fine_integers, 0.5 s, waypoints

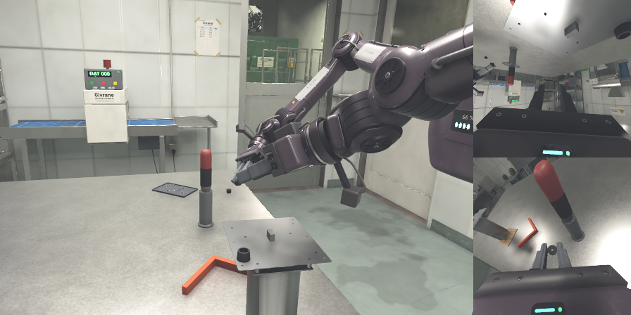R 425 -483 140, 64 53 -56, 32 -85 -42, 18. L 514 -98 281, 55 -65 -52, 79 60 9, 29. Base. Camera 681 396 447, -26 -93 -25, -96 27 3
42495,-48274,13980,-23777,-1803,-10283,1844,51382,-9825,28125,10060,19042,-4509,2915,0,0,0

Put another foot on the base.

45303,-38495,22707,-20024,573,-9195,23,48079,-19294,31114,14574,14358,-6704,2914,-2,-12,-3
